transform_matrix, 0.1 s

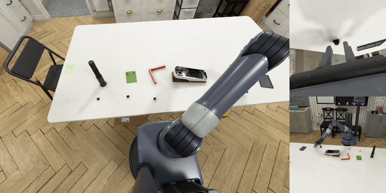R 338 -557 27, -24 -65 -72, 94 -34 0, 31. Base. Camera 5 146 676, 46 -4 -88, -10 -100 0
matrix: 0.244 0.939 -0.240 0.338 0.676 -0.343 -0.653 -0.557 -0.696 -0.003 -0.718 0.027; gripper: 0.031
base: 0.000 0.000 0.000

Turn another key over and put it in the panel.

matrix: 0.244 0.940 -0.239 0.337 0.675 -0.342 -0.654 -0.559 -0.696 -0.002 -0.718 0.018; gripper: 0.028
